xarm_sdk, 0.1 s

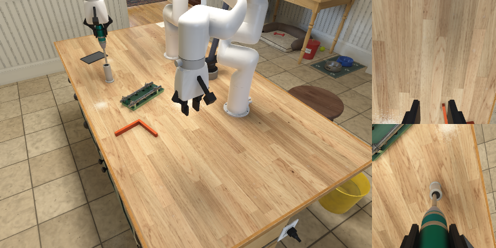R 511 -224 280, 0 1 -100, 95 -30 0, 37. L 423 501 269, 0 0 -100, 100 7 0, 34. Camera 769 1074 771, -38 -65 -66, -87 50 0
right.set_servo_cartesian([511.1, -224.5, 280.3, 179.9, -0.4, 72.5])
right.set_gripper_position(352)
left.set_servo_cartesian([422.9, 500.5, 269.4, 179.8, 0.2, 94.2])
left.set_gripper_position(327)

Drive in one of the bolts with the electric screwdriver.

right.set_servo_cartesian([495.5, -202.9, 297.0, 180.0, -0.3, 74.3])
right.set_gripper_position(0)
